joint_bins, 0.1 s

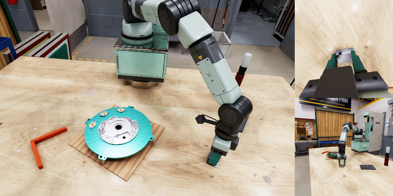R joints -26 73 18 65 -26 45 -18, 492 324 22, 0 -1 -100, 93 -36 0, 44. Camera 916 107 600, -78 -6 -62, -11 99 3

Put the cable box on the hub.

128 124 128 131 129 129 131 94
